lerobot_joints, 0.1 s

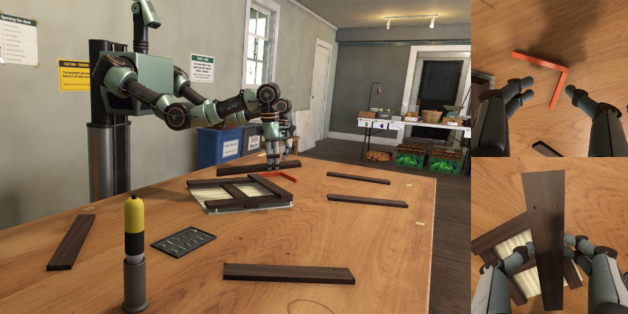R joints 59 1 54 6 -107 76, 693 -220 915, 11 10 -99, 27 -96 -6, 41, tips 0 -31 145, 12 28 146, -12 28 146. L joints 53 -5 55 -2 -107 -122, 658 181 852, 1 -4 -100, 58 81 -2, 49, tips 0 34 145, 12 -33 146, -12 -33 146. Torso joints 641. Base. Camera 870 -1310 1168, -26 94 -21, 96 28 5
{"right_j1.pos": 59.4, "right_j2.pos": 0.5, "right_j3.pos": 53.7, "right_j4.pos": 6.1, "right_j5.pos": -106.6, "right_j6.pos": 76.2, "right_grip.pos": 33, "right_thumb_x.pos": 0.0, "right_thumb_y.pos": -30.9, "right_thumb_z.pos": 145.1, "right_index_x.pos": 11.5, "right_index_y.pos": 27.6, "right_index_z.pos": 145.9, "right_middle_x.pos": -11.5, "right_middle_y.pos": 27.8, "right_middle_z.pos": 146.1, "left_j1.pos": 52.6, "left_j2.pos": -5.5, "left_j3.pos": 55.4, "left_j4.pos": -1.8, "left_j5.pos": -106.9, "left_j6.pos": -121.9, "left_grip.pos": 39, "left_thumb_x.pos": 0.0, "left_thumb_y.pos": 33.6, "left_thumb_z.pos": 145.1, "left_index_x.pos": 11.5, "left_index_y.pos": -32.5, "left_index_z.pos": 146.4, "left_middle_x.pos": -11.5, "left_middle_y.pos": -32.8, "left_middle_z.pos": 146.4, "t1.pos": 640.6, "forward.pos": 0.0, "left.pos": 0.0, "turn_left.pos": 0.0}

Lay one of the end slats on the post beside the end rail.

{"right_j1.pos": 53.9, "right_j2.pos": -1.4, "right_j3.pos": 60.5, "right_j4.pos": 6.4, "right_j5.pos": -107.2, "right_j6.pos": 102.7, "right_grip.pos": 21, "right_thumb_x.pos": 0.0, "right_thumb_y.pos": -8.8, "right_thumb_z.pos": 138.8, "right_index_x.pos": 11.5, "right_index_y.pos": 11.4, "right_index_z.pos": 141.9, "right_middle_x.pos": -11.5, "right_middle_y.pos": 10.2, "right_middle_z.pos": 140.4, "left_j1.pos": 52.6, "left_j2.pos": -5.4, "left_j3.pos": 55.3, "left_j4.pos": -1.8, "left_j5.pos": -107.0, "left_j6.pos": -121.8, "left_grip.pos": 39, "left_thumb_x.pos": 0.0, "left_thumb_y.pos": 33.5, "left_thumb_z.pos": 145.1, "left_index_x.pos": 11.5, "left_index_y.pos": -32.3, "left_index_z.pos": 146.5, "left_middle_x.pos": -11.5, "left_middle_y.pos": -32.6, "left_middle_z.pos": 146.4, "t1.pos": 640.6, "forward.pos": 0.0, "left.pos": 0.0, "turn_left.pos": 0.0}
